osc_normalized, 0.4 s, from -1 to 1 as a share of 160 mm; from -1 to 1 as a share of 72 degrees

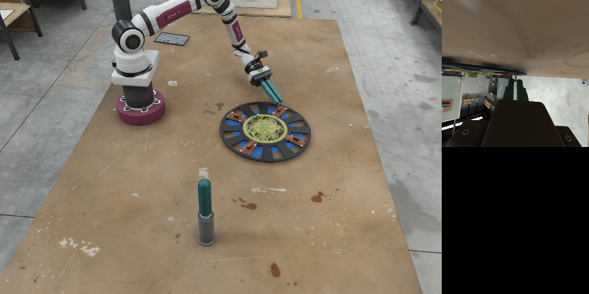R 487 76 792, 59 -72 -37, 78 63 1, 6. Camera 385 -996 1563, -7 72 -69, 100 10 0

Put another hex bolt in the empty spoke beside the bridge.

[0.000, 0.000, -0.025, 0.000, 0.000, 0.000, 1.00]
